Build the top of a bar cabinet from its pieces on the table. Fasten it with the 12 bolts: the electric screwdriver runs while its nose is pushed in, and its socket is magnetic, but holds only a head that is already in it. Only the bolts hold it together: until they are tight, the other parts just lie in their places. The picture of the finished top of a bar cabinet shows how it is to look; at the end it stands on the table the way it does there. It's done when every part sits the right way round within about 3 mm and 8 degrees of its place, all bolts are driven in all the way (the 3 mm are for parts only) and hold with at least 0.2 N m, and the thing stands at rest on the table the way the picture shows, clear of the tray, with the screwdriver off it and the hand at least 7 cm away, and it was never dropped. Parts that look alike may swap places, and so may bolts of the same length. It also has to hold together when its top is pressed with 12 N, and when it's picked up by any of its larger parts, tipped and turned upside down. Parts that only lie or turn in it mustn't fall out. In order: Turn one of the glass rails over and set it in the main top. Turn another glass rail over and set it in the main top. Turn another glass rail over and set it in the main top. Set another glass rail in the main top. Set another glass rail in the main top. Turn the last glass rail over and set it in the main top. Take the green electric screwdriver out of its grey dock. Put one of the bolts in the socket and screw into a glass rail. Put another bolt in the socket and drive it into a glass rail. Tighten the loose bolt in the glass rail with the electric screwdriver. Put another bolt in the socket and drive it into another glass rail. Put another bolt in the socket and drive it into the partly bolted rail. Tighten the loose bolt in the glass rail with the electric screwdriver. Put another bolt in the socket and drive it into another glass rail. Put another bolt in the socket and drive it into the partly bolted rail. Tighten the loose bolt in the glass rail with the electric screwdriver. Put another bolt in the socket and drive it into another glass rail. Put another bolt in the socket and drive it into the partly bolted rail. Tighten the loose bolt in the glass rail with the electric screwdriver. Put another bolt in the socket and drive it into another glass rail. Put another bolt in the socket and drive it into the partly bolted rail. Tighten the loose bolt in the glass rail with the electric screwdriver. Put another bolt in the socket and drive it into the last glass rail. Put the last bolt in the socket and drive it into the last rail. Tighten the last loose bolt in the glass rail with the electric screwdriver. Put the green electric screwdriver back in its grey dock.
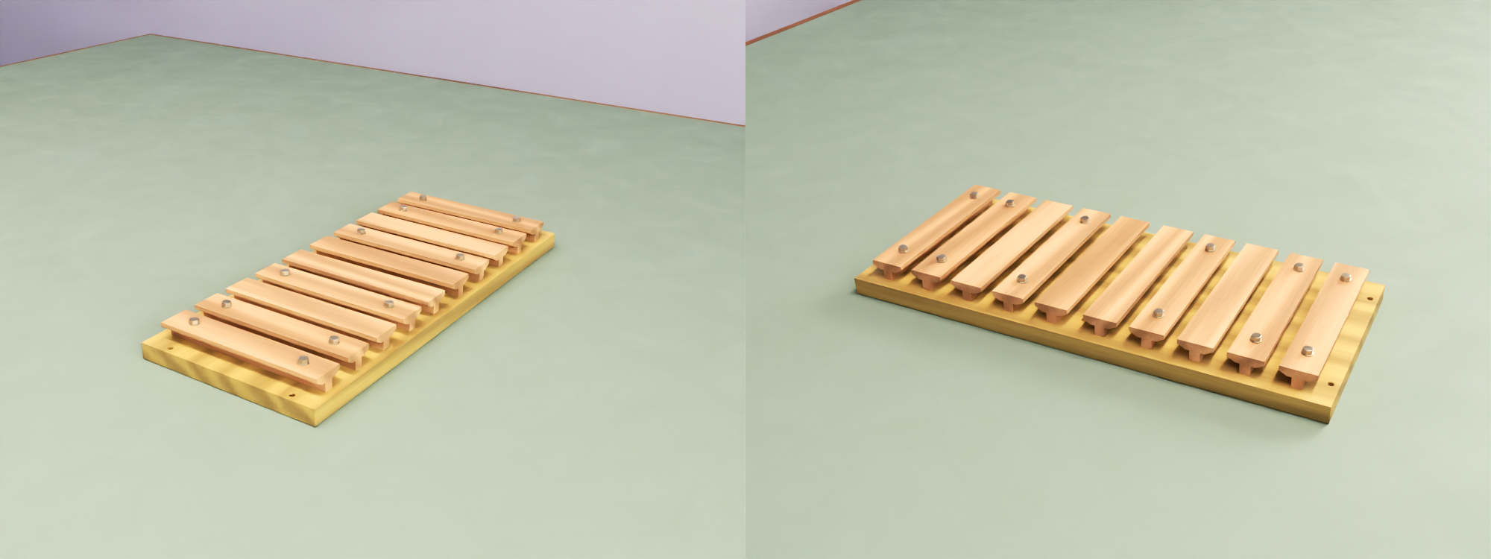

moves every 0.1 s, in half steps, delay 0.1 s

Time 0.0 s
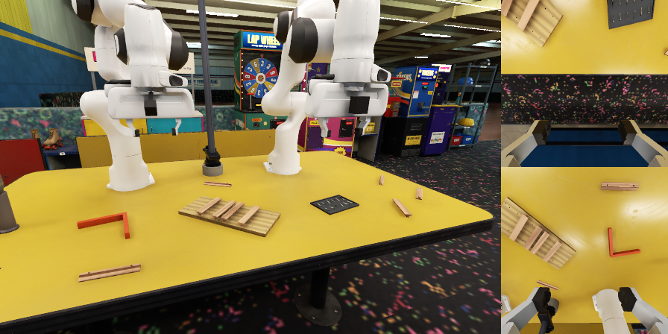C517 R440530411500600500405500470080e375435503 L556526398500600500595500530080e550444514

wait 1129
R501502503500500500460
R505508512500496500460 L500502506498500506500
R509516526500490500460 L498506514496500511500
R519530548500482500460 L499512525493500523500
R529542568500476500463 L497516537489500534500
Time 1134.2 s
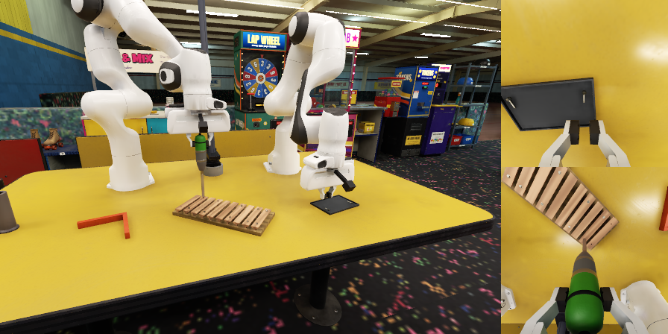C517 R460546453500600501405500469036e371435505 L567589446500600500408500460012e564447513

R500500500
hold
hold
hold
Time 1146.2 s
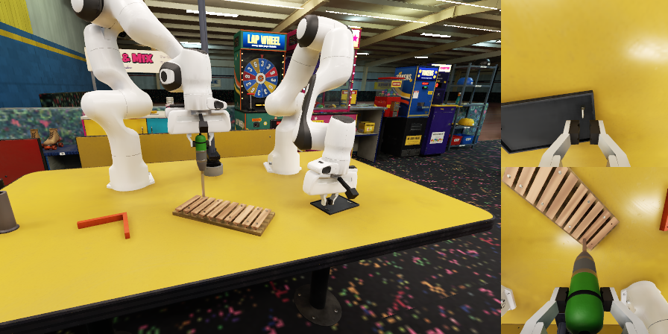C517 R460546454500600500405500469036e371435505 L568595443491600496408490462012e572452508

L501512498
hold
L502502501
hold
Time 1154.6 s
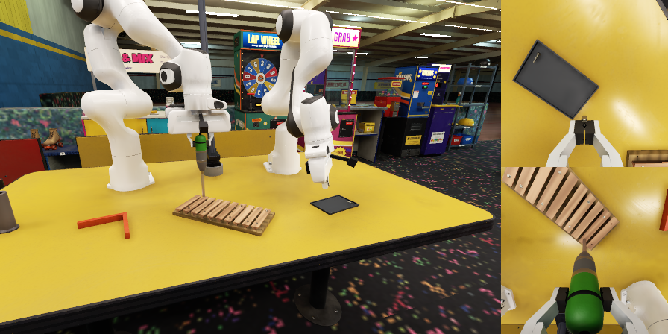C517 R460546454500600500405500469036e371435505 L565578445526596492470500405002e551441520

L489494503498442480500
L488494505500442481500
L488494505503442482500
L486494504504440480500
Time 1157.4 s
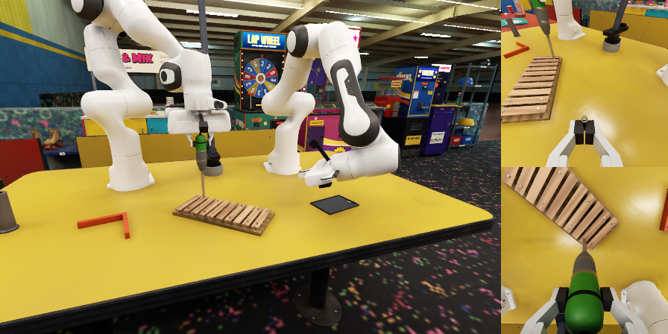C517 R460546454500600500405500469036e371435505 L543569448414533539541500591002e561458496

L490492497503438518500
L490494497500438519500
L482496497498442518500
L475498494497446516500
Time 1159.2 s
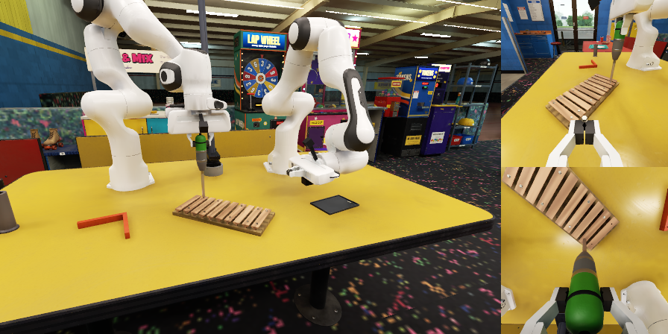C517 R460546454500600500405500469036e371435505 L533567445405511471471500596002e562451505

hold
hold
hold
hold
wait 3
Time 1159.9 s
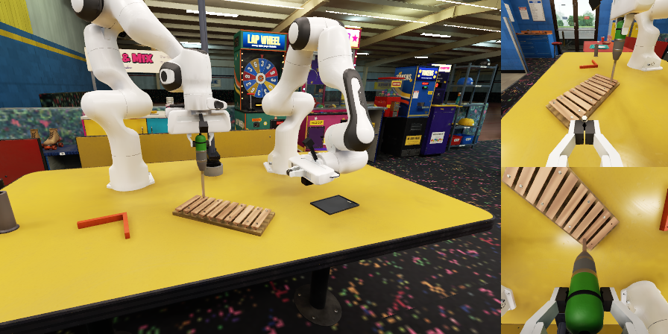C517 R460546454500600500405500469036e371435505 L533567445405511470470500595002e562451505

hold
hold
hold
hold
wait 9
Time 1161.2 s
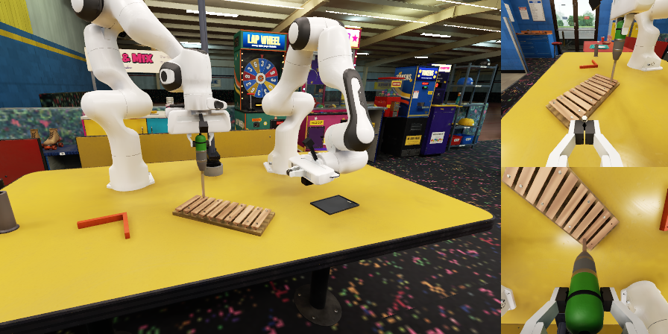C517 R460546454500600500405500469036e371435505 L533567445405511470470500595002e562451505

hold
hold
hold
hold
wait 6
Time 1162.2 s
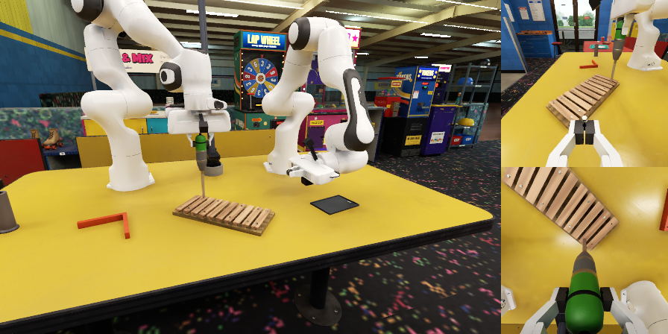C517 R460546454500600500405500469036e371435505 L533567445405511470470500595002e562451505

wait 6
R500502500
R500504500
R500506500
R500508500
R500510500
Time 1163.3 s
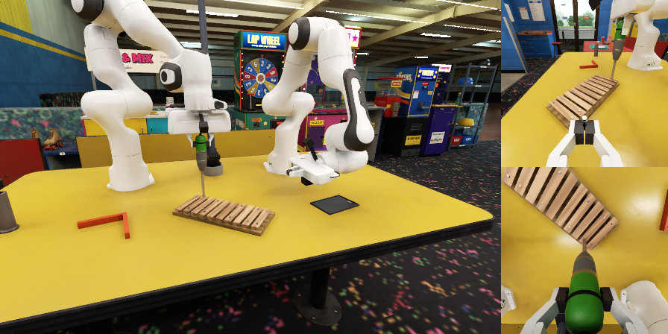C517 R460546454500600500405500469036e372435505 L533567445405511470470500595002e562451505

R500510500
hold
R499508502500500500500
hold
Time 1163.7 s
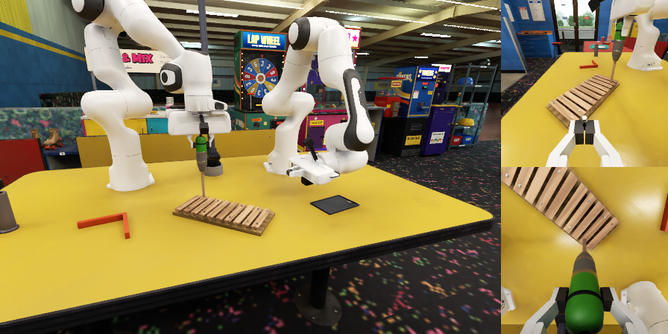C517 R460547454500600501405500469036e372435505 L533567445405511470470500595002e562451505

R499508502
R500508500
hold
hold
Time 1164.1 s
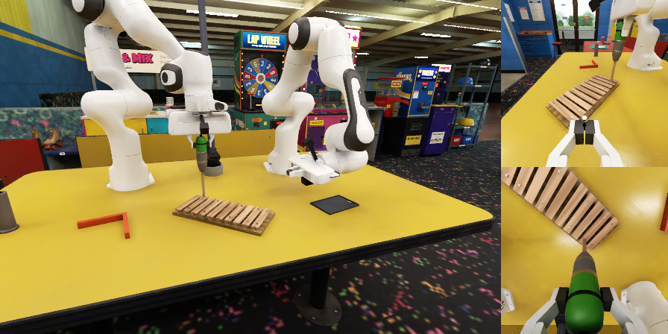C517 R460547454499600500405499469036e373435504 L533567445405511470470500595002e562451505

hold
R497508501
hold
hold
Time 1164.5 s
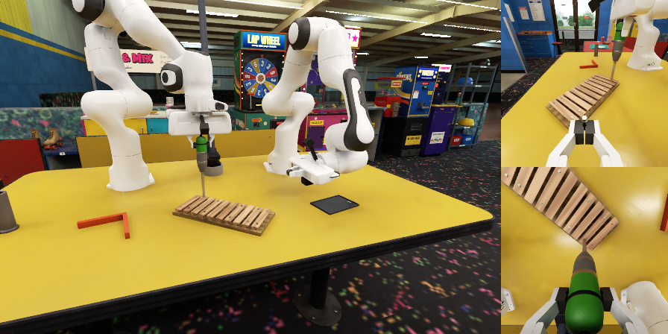C517 R460547454500600500405500469036e373435504 L533567445405511470470500595002e562451505

R500506500
hold
R498508499
hold
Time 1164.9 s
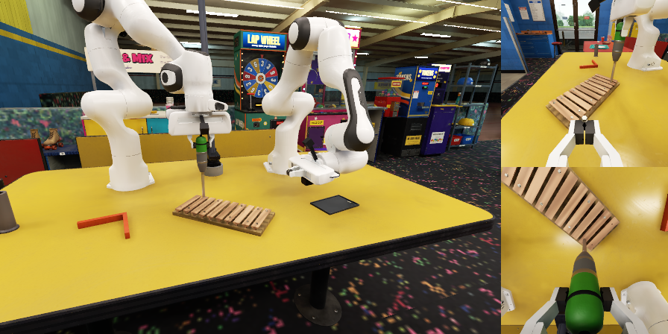C517 R460547454499600500405500469036e373435504 L533567445405511470470500595002e562451505

hold
hold
hold
hold
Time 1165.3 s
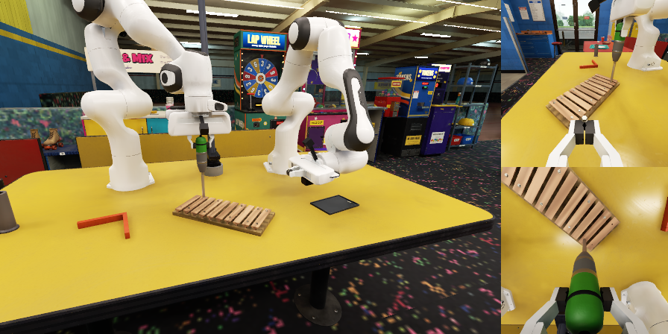C517 R460548453500600501405500469036e373435504 L533567445405511470470500595002e562451505

hold
hold
R497508501
hold
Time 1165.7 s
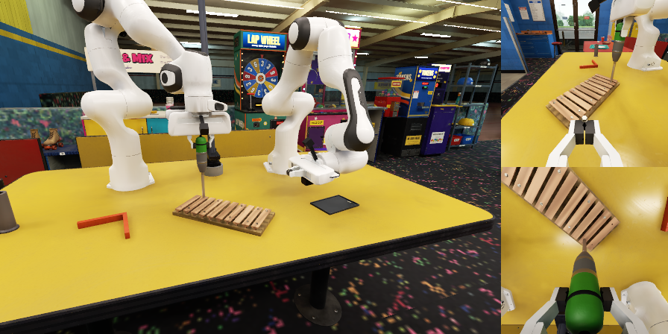C517 R460548453500600501405500469036e373435504 L533567445405511470470500595002e562451505

hold
hold
hold
hold
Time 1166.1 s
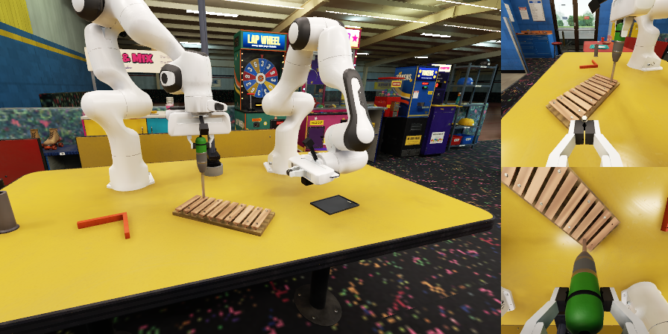C517 R460548454500600500405500469036e373435504 L533567445405511470470500595002e562451505

hold
R499508502
hold
hold
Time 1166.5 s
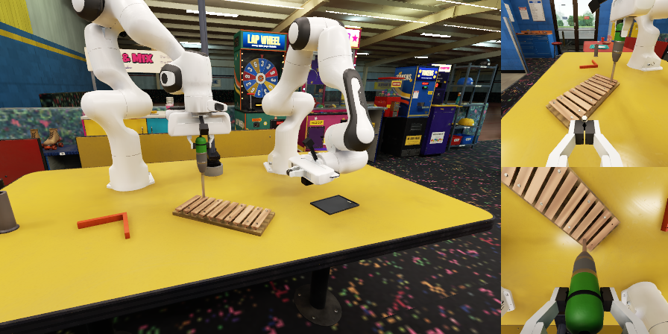C517 R460548454500600500405500469036e373435504 L533567445405511470470500595002e562451505

hold
hold
hold
hold
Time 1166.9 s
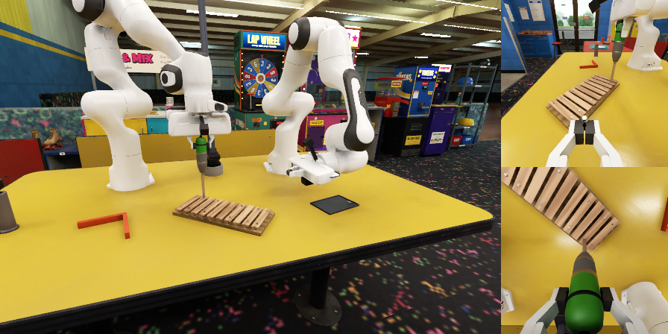C517 R460548454500600500405500469036e373435504 L533567445405511470470500595002e562451505

hold
hold
hold
hold
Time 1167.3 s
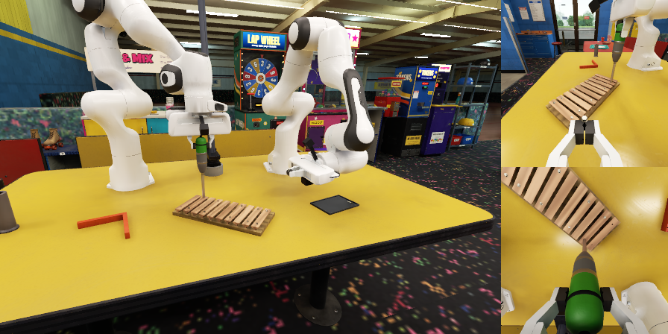C517 R460548454500600500405500469036e373435504 L533567445405511470470500595002e562451505

hold
hold
hold
hold
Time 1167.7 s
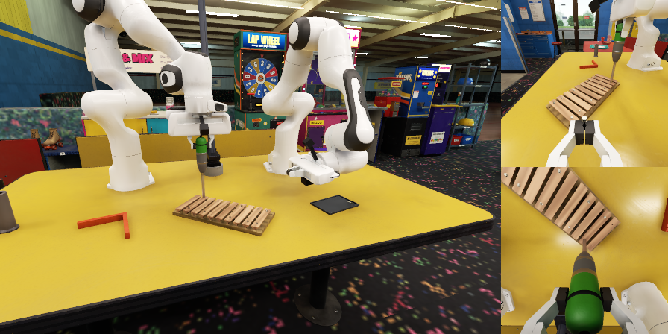C517 R460548454500600500405500469036e373435504 L533567445405511470470500595002e562451505

R500508500
hold
R497508501
hold
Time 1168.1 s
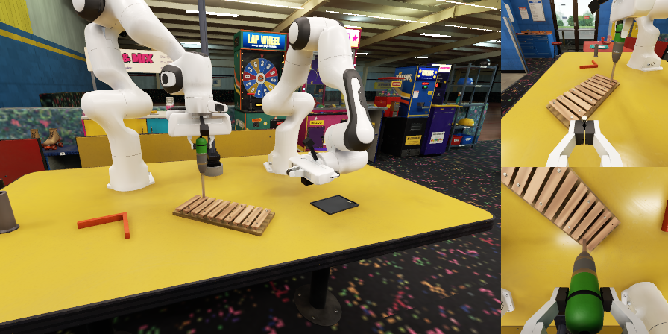C517 R460548454500600500405500469036e373435504 L533567445405511470470500595002e562451505

hold
hold
R500508500
hold
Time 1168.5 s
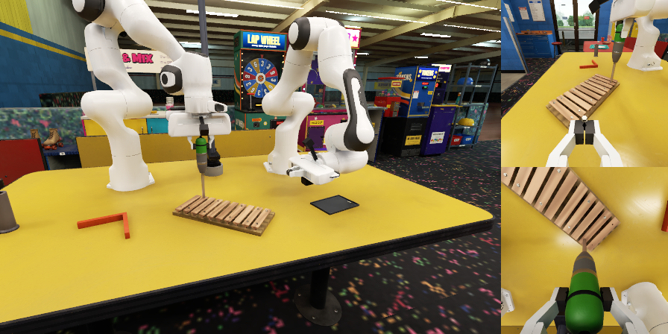C517 R460548454500600500405500469036e373435504 L533567445405511470470500595002e562451505

hold
hold
hold
R499508502
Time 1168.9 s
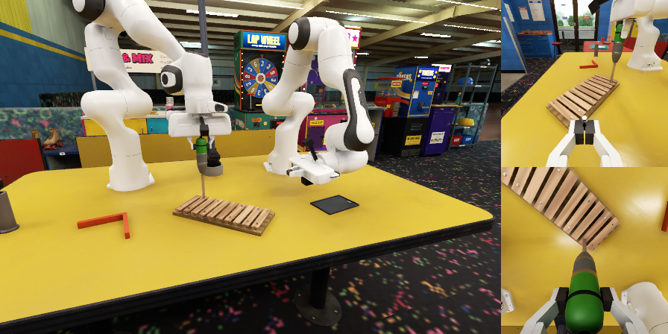C517 R460548454500600500405500469036e373435504 L533567445405511470470500595002e562451505

hold
hold
hold
hold
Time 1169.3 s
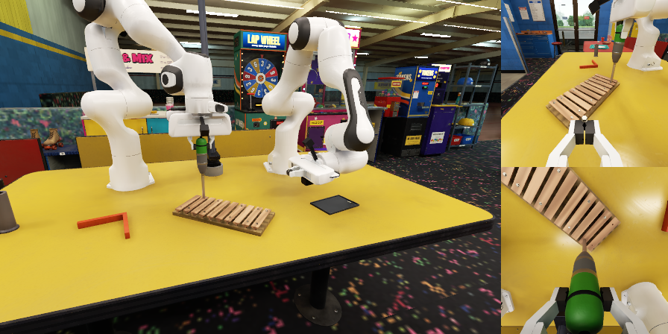C517 R460549454499600500405500469036e373435504 L533567445405511470470500595002e562451505

R497506501
hold
hold
hold
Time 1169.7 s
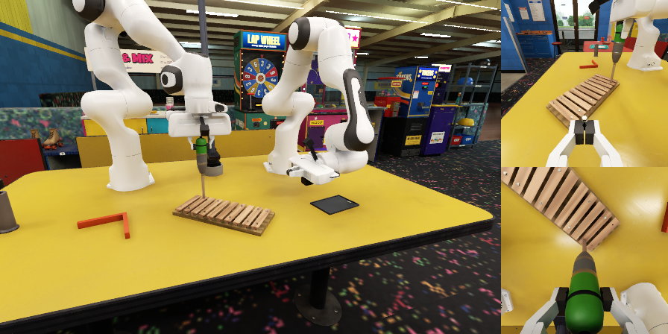C517 R460549454500600500405500469036e373435504 L533567445405511470470500595002e562451505

hold
hold
hold
hold
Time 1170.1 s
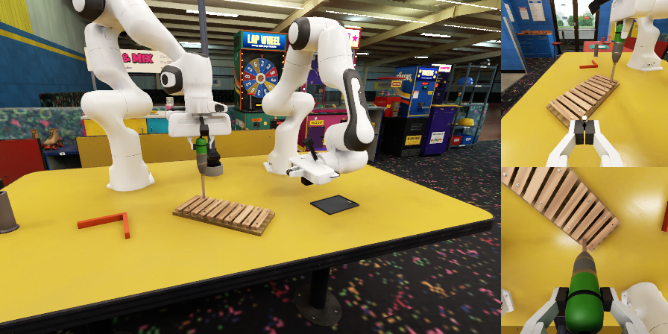C517 R460549454500600500405500469036e373435504 L533567445405511470470500595002e562451505

hold
hold
hold
hold
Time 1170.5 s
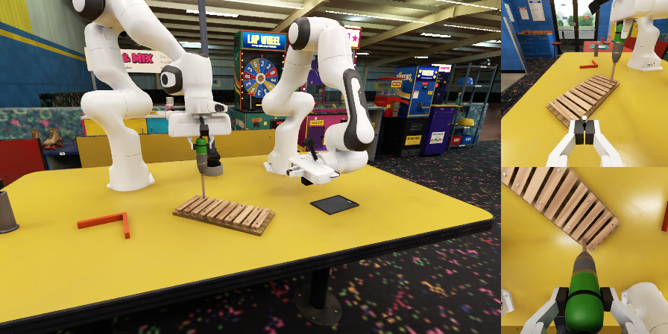C517 R460549454500600500405500469036e373435504 L533567445405511470470500595002e562451505

hold
hold
hold
hold
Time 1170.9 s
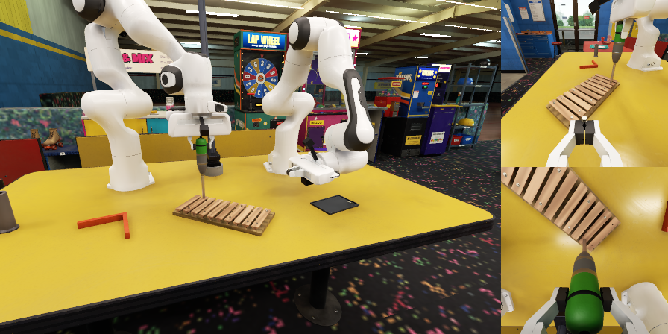C517 R460549454500600500405500469036e373435504 L533567445405511470470500595002e562451505

hold
hold
hold
hold
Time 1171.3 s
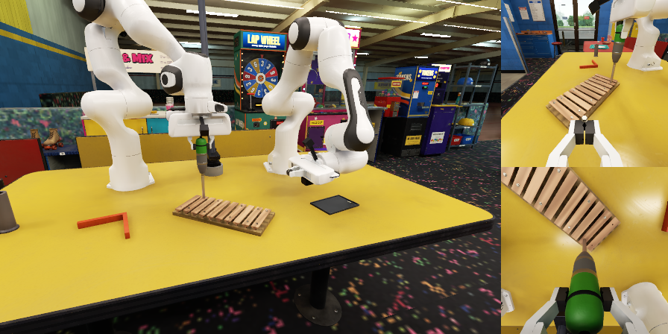C517 R460549454500600500405500469036e373435504 L533567445405511470470500595002e562451505

hold
hold
hold
hold
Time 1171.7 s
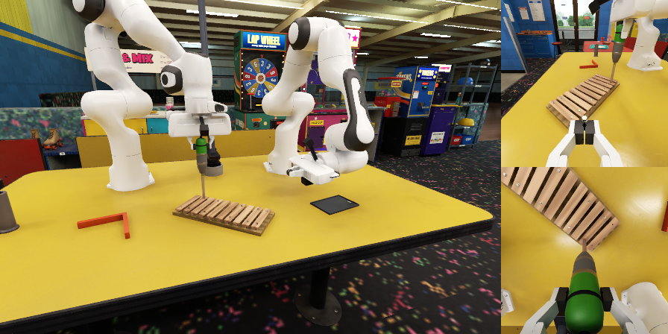C517 R460549454500600500405500469036e373435504 L533567445405511470470500595002e562451505

hold
hold
hold
hold
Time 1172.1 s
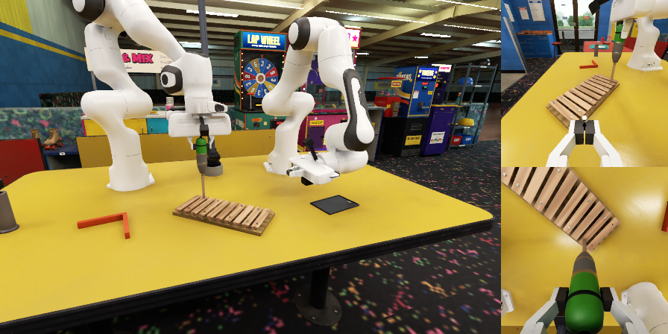C517 R460549454500600500405500469036e373435504 L533567445405511470470500595002e562451505

hold
hold
hold
hold
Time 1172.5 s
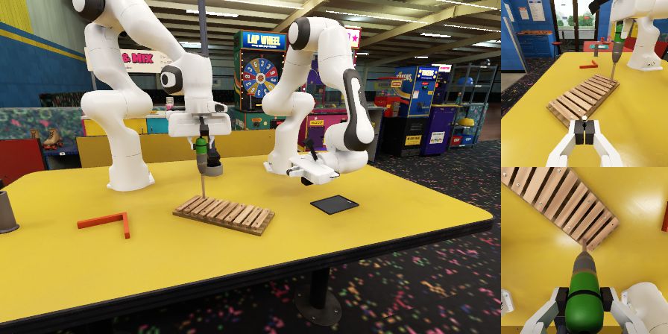C517 R460549454500600500405500469036e373435504 L533567445405511470470500595002e562451505

hold
hold
hold
hold
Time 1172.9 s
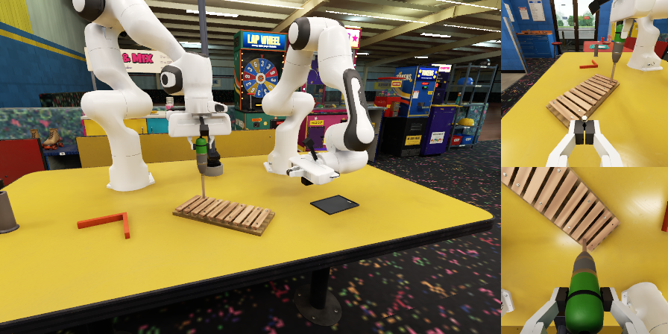C517 R460549454500600500405500469036e373435504 L533567445405511470470500595002e562451505

hold
hold
hold
hold
